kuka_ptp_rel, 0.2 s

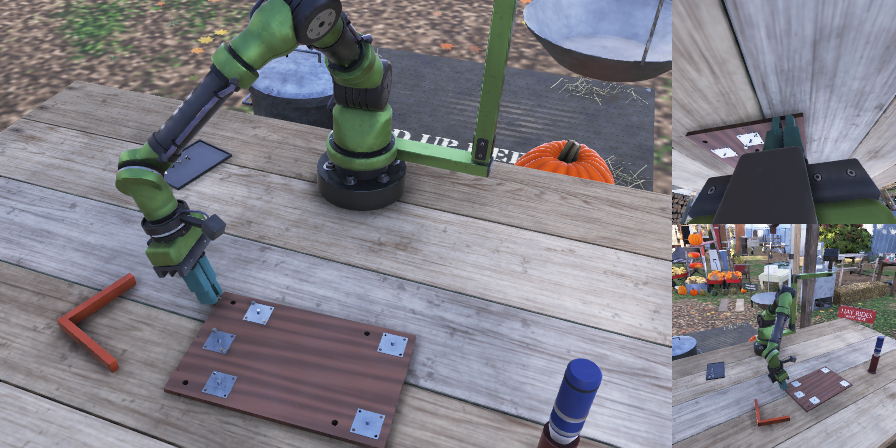R joints -3 42 -37 102 25 75 8, 387 -111 792, -2 33 -95, -100 -6 0, 7. Camera 966 331 1502, -72 -29 -64, -36 93 -1

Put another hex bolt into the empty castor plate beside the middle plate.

PTP_REL {A1 -12.83, A2 0.77, A3 -6.62, A4 -0.81, A5 -1.50, A6 -7.90, A7 16.60}
GRIP(7.5)
